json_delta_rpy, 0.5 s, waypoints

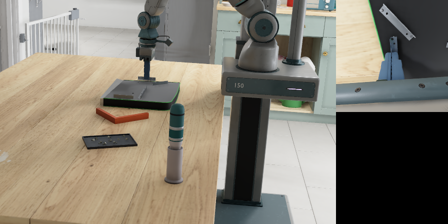R -20 -430 57, 0 0 -100, 100 -1 0, 0. Base. Camera 2161 -149 581, -95 -8 -29, -10 99 4

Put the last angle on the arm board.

{"arm": {"position": {"x": 2.4, "y": 0.4, "z": -10.6}}, "base": {"forward": -0.1, "left": 0.0, "turn_left": 0.0}}
